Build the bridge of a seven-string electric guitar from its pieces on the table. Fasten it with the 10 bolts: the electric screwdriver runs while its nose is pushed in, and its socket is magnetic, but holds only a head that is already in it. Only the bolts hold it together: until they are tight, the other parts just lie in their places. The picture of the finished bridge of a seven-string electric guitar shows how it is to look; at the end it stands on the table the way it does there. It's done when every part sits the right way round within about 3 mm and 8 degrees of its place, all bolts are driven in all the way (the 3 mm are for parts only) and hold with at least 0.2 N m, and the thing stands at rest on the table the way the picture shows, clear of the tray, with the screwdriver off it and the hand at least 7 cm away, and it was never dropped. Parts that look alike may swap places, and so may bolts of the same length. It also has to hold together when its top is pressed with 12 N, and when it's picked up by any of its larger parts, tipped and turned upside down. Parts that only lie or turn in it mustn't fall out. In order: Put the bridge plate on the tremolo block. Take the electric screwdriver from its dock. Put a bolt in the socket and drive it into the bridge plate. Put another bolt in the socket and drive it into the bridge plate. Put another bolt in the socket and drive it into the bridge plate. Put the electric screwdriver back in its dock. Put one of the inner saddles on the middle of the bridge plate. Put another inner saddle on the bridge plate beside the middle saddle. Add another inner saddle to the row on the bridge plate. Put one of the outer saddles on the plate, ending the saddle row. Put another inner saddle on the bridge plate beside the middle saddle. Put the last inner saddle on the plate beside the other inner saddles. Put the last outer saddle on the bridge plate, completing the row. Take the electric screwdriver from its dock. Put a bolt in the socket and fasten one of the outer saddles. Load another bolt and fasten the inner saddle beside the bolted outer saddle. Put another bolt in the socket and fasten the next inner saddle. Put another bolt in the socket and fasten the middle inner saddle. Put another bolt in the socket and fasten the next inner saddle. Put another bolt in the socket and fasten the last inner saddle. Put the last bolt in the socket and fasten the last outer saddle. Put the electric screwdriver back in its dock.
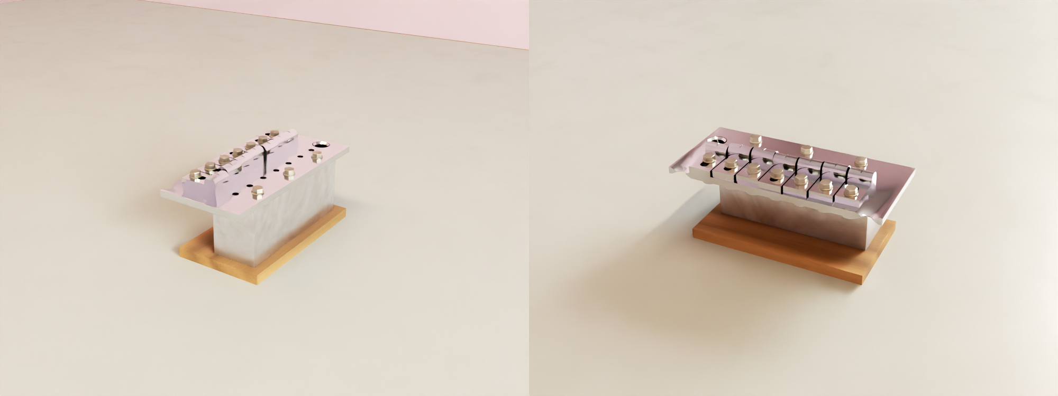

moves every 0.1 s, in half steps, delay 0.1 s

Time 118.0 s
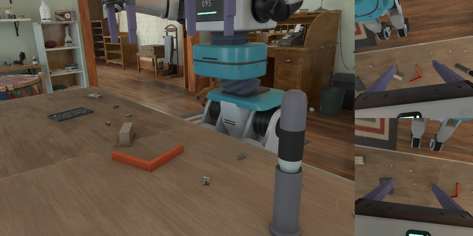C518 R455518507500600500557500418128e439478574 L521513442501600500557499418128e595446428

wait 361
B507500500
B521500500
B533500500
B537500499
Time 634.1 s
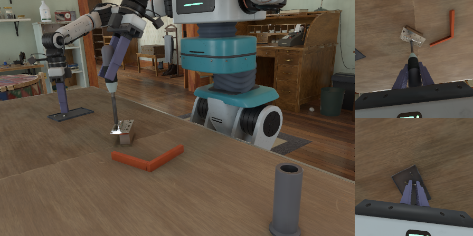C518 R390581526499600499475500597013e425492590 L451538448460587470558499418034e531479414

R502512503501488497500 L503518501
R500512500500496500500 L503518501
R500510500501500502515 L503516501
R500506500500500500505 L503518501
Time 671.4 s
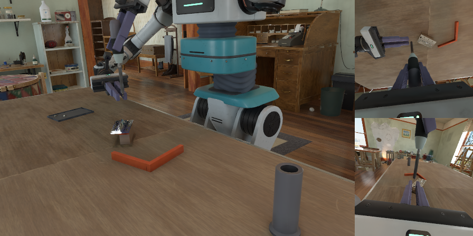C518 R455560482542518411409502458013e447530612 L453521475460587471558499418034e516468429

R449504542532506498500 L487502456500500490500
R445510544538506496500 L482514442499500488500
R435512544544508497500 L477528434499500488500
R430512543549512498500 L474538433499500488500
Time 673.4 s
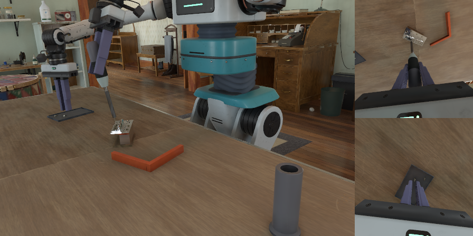C518 R393579521501600499409502541013e426500588 L444535451475593471557490418034e519475423

R501506502
hold
hold
hold
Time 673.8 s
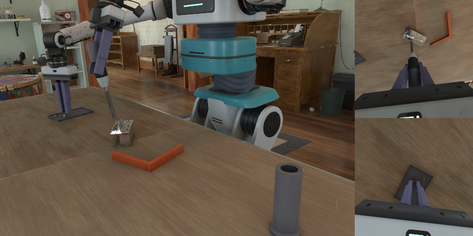C518 R393581521500600500409500542013e426501588 L444535451475593471557490418034e519475423

hold
hold
hold
hold
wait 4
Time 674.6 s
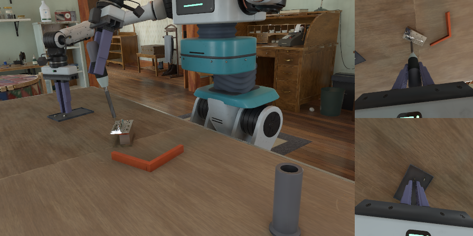C518 R393581521500600500409500542013e426501588 L444535451475593471557490418034e519475423

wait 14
R500500500500500500496
L500500500
R500502500
R500506500500502500505 L503504501
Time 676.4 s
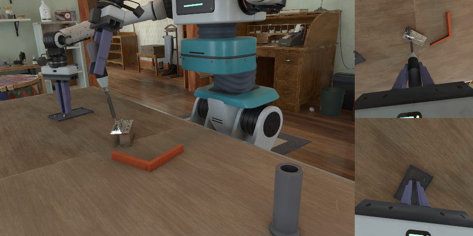C518 R393581521500600500409500542010e426501588 L444535451475593471557490418034e519475423

R500508500 L507506503
R502510499 L506508501
R502510499 L503506501
R500510500 L500504500
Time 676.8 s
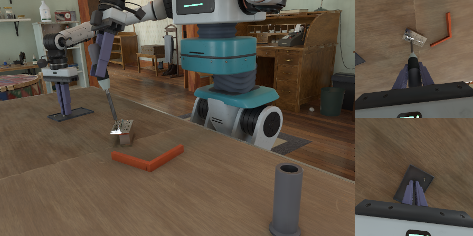C518 R393583521500600500410500543008e426502587 L444537451475593471557490418034e520476423

R500508500500500500492 L500504500
L498502501
hold
L497498499
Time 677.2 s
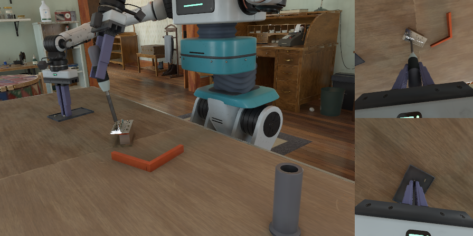C518 R393584521500600500410500543002e426502587 L444538451476593471557490418034e520477423

L497496499
L500496500499500503500
L507496503500500507500
L517496500500500514500
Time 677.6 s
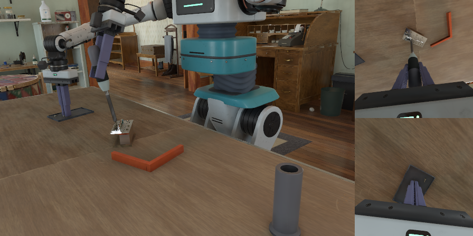C518 R393584521500600500410500543002e426502587 L444538451475592471557490418034e520477423

L526496499499500520500
L526496499499500520500
L522496500500500514500
L513498501501500509500
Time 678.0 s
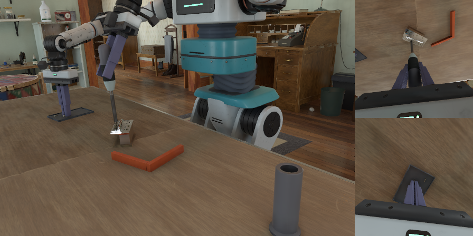C518 R393584521500600500410500543002e426502587 L450537451461587471557498418034e528478416

hold
hold
hold
hold
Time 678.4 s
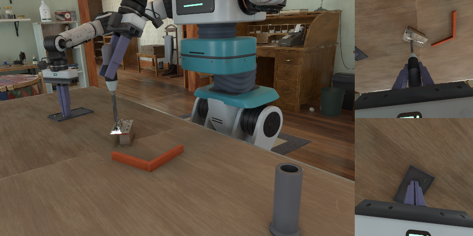C518 R393584521500600500410500543002e426502587 L450537451460587471557499418034e529478415

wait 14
R500498500
R502494499499500498500
R505482497496498498500 L500500500
R510470493491494497500 L503502501
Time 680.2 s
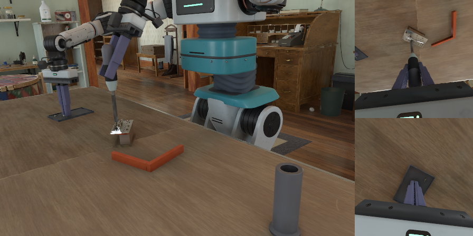C518 R393583521501600499409501543002e426502588 L450537451460587471558499418034e529478415

R520460487484488494500 L503504501
R530452480474484491500 L501504502
R541448475468480488500 L501504502
R553448471462476487500 L503508501
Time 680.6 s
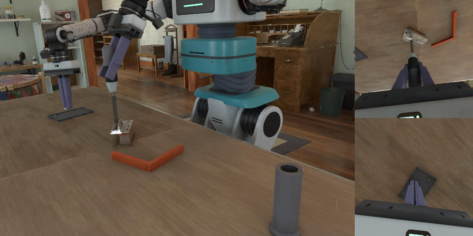C518 R399574518506599484406511532002e427499596 L450538451460587471558499418034e529479415

R560456464458474488500e517496554 L504512502
R562464460453474488500 L506516501
R567472457453474491500 L504518502
R574482452451474492500 L503518501
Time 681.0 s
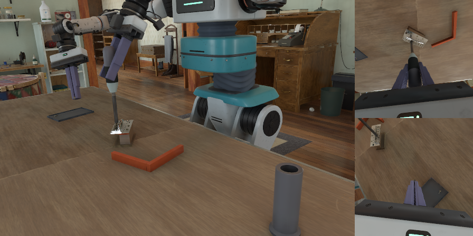C518 R410565511518590460404524511002e430499605 L451539451459586471558500418034e529479415

R575490447451476495500 L503516501
R575496447449478496500
R576500448450482498500
R576500451450484500500
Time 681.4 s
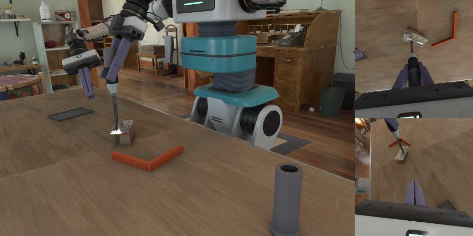C518 R428562499532566432405526480002e436507613 L451539451459586470558500418034e529479415

R578498452448484501500 L503516501
R577496453448486501500
R570494453452490504500 L503518501
R560494452459492504500
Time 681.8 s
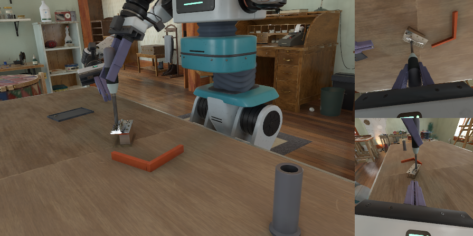C518 R443562490539540417408515464002e441517614 L451539451459586470558500418034e529479415

R549494457468494502500
R540496466475496502500 L500518500
R528498477485498503500
R514498485494498502500e500510490
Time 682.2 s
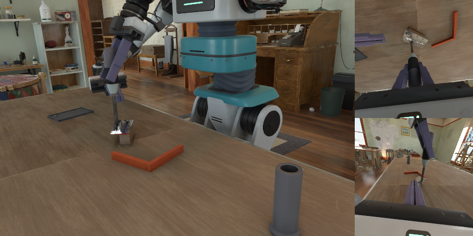C518 R455561481542519411409503458002e447530610 L451539451459586470558499418034e529479415

R506498491
R501500497500500500500
L503518501
hold
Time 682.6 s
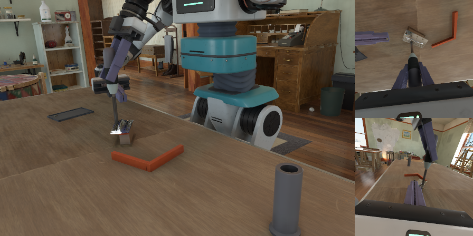C518 R457560479542516411410501457002e447532609 L451540451459586470558499418034e529479415

hold
hold
hold
hold
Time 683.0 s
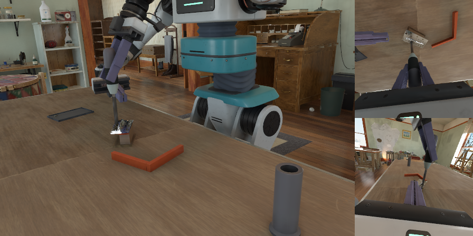C518 R457560479542516411410501457002e447532609 L451540451459586470558499418034e529479415

L502518499
hold
hold
L503518501
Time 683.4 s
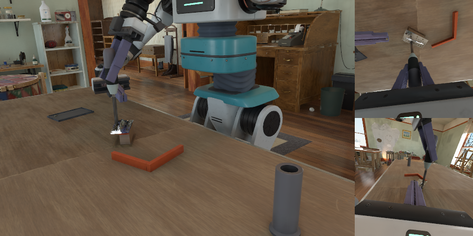C518 R457560479542516411410501457002e447532609 L451540451459586471558500418034e529479415

hold
hold
hold
hold
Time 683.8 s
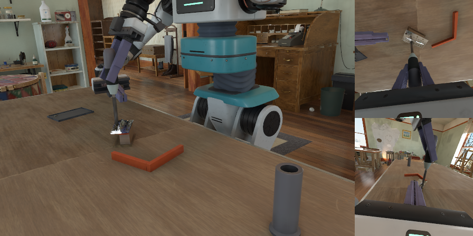C518 R457560479542516411410501457002e447532609 L451540451459586471558499418034e529480415

hold
hold
hold
hold
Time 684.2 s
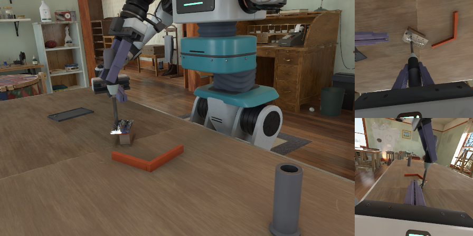C518 R457560479542516411410501457002e447532609 L451540451459586471558499418034e529480415

hold
hold
hold
hold
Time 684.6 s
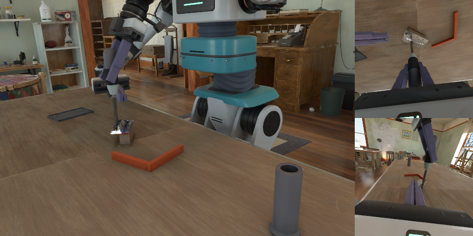C518 R457560479542516411410501457002e447532609 L451540451459586470558499418034e529480415

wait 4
L502514499
L501510497
L501504497
L501498497
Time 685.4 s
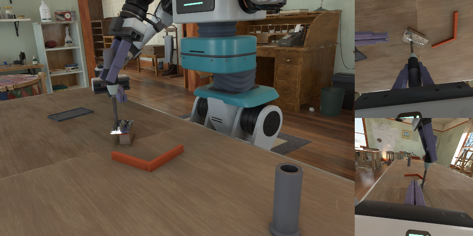C518 R457560479542516411410501457002e447532609 L451540451459587471558500418034e529480415

L499490498
L499482498
L497474499
L495464503
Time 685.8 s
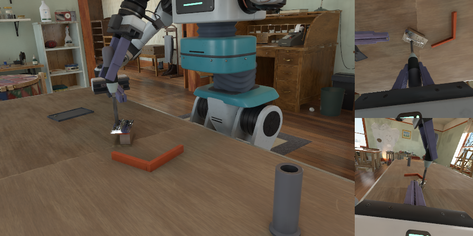C518 R457561479542516411410501457002e447532609 L450538451461587472558499418034e529479415

L497466514
L497464524
L500460539e477470520
L501454552
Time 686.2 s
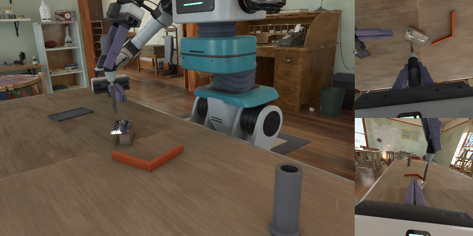C518 R457560479542516411410501457002e447532609 L450530454460587471558499418034e527475417

L504450563
L506454566
L509464559
L512476550
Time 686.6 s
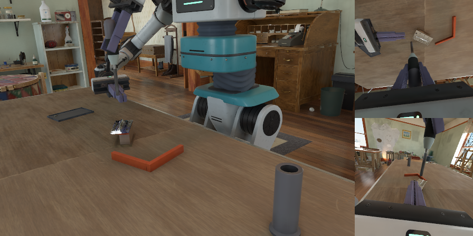C518 R457560479542516411410501457002e448531609 L451519469460587471558499418034e519467426

L510486537
L505492525
L502500513
L501504504
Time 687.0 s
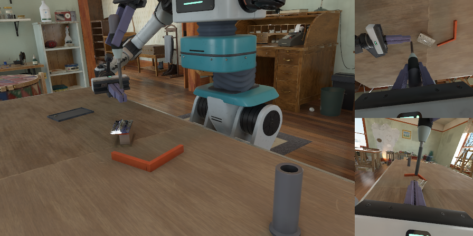C518 R457560479542516411410501457002e448531609 L452517475460587471557499418034e516466429

L500504500
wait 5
L501498502
hold
hold
hold
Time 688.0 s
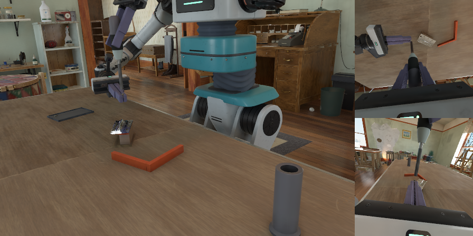C518 R457560479542516411410501457002e448531609 L452518475460587471557499418034e516466429

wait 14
L500500500
L500504500
L501510502
L501512502
L504512502e501500502
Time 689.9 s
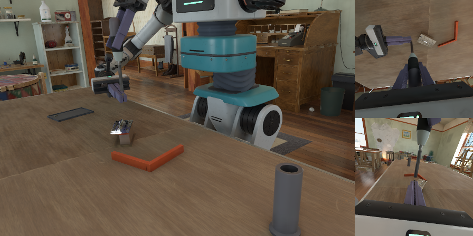C518 R457560479542516411410501457002e448531609 L452520475460587471558499418034e516467429

L504510502
L501506502
R500498500 L500504500
L500504500
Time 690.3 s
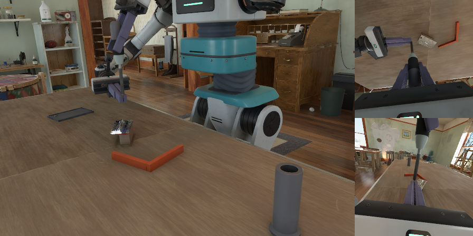C518 R457561479542517411410501457002e447532609 L453522476460587471557499418034e516467429

L500506500
L500508500
L502510499
L503510501
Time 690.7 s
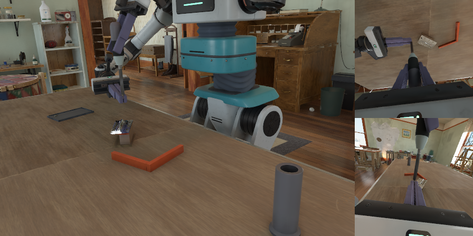C518 R457561479542517411410501457002e447532609 L453523476460587471557499418034e516468429

hold
L503508501
hold
hold
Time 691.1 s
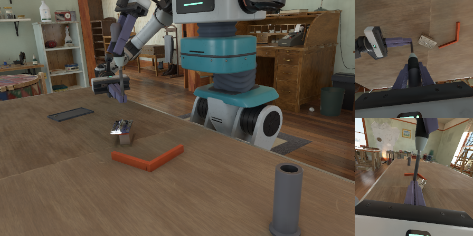C518 R457561479542517411410501457001e447532609 L453524476459587471558500418034e516468429

hold
L500504500
L500500500
L502498499
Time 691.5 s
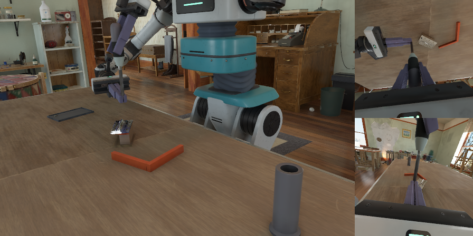C518 R457561479542517411410501457001e447532609 L453523476460587471558500418034e516468429

hold
hold
hold
hold
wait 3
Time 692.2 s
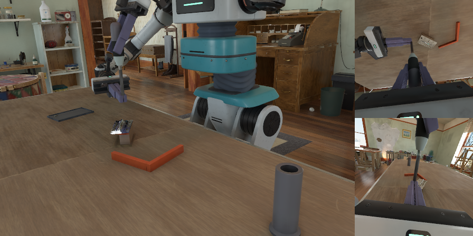C518 R457561479542517411410501457001e447532609 L453523476460587471558500418034e516468429

hold
hold
hold
hold
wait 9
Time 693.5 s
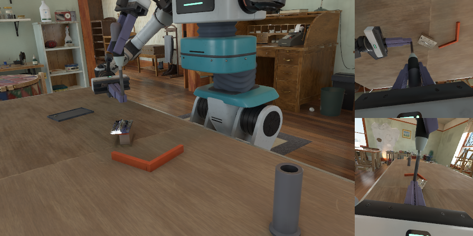C518 R457561479542517411410501457001e447532609 L453523476459587471558500418034e516468429

hold
hold
hold
hold
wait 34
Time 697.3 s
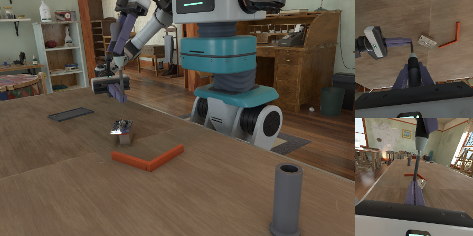C518 R457561479542517411410501457001e447532609 L453523476459587471558500418034e516468429

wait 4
R500498500499500498514
R500498500499500498512
hold
hold
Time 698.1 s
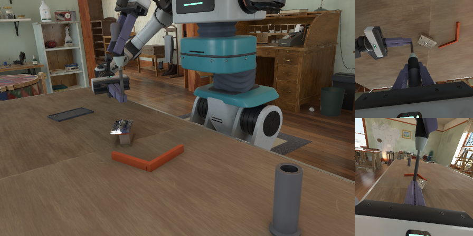C518 R457561479543516411410502457004e447532609 L453523476460587471558500418034e516468429

hold
hold
hold
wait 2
R498500504
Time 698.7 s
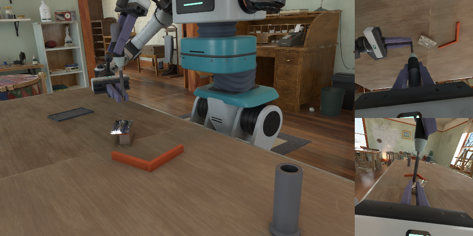C518 R457560479543516411410502457013e447532609 L453524476460587471557499418034e516468429

R494500509 L500494500
R488498515503500501500 L500490500
R480498523507500500500 L499488496
R468500531514502500500 L497490488499500498500
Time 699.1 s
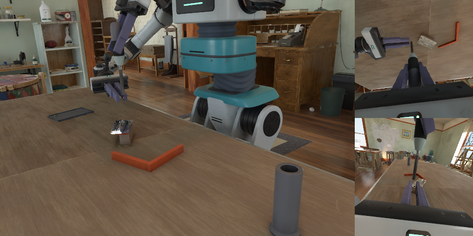C518 R454560482543518411410503457013e447530611 L453522475460587471557499418034e516468429

R456504539522504500500 L493494478499500496500
R445504544530506499500 L486502466500500493500
R434504545539508497500 L481512455500500490500
R425506543545510496500 L477526441501500487500
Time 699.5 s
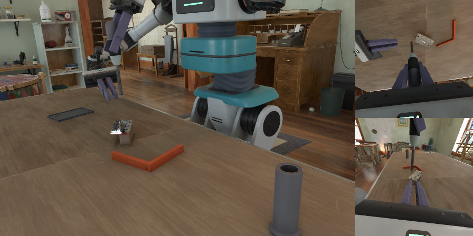C518 R444561490540534415408511462013e443521615 L450523469464589471557496418034e517468427

R424506544548512496500 L475534438501500487500
R422508545549514498500 L477540445499500488500
R420508547550516500500 L484538458498500489500
R422510545549518501500 L488532472498502494500e499510498
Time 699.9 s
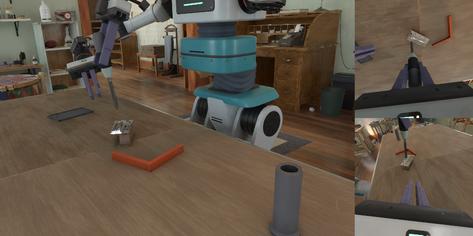C518 R427562500533562429406524477013e437509615 L445531457473592471557491418034e518473425

R422512545548520504500 L493522486501502497500
R418514543547522505500 L498512494
R415516543547524505500 L500506500
R419518541546524507500 L501502502
